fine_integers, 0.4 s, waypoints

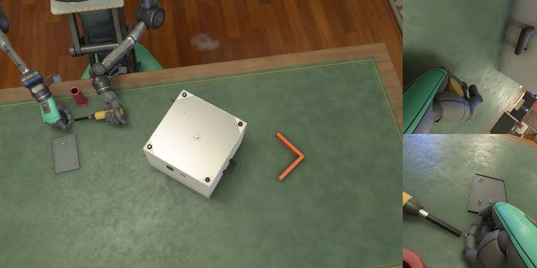R 471 -125 -3, 3 41 -91, 100 -7 0, 0, tips 18 41 106, 19 54 108, 7 44 66, -10 42 58, -21 40 53. L 546 67 69, 99 -1 17, -16 -36 92, 0, tips 36 -63 103, 20 -36 70, 5 -34 70, -9 -33 63, -22 -32 59. Base. Camera 1095 311 1296, -36 5 -93, 14 99 0
47075,-12507,-324,-20625,-19243,-4358,0,1812,4126,10559,1883,5428,10753,657,4436,6604,-998,4157,5838,-2127,4042,5290,54571,6728,6860,13282,9040,15587,0,3587,-6313,10253,1975,-3567,7020,527,-3439,6954,-922,-3290,6266,-2158,-3175,5946,0,0,0

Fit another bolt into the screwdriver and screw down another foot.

46989,-12498,-561,-20625,-19243,-4361,47,1811,4524,10361,1883,5228,10753,652,4448,6545,-1009,4154,5822,-2121,4126,5233,54565,6724,6899,13304,9081,15543,0,3461,-6522,10151,2075,-4367,5719,549,-4441,6055,-946,-4190,5562,-2261,-4080,4855,0,-19,1
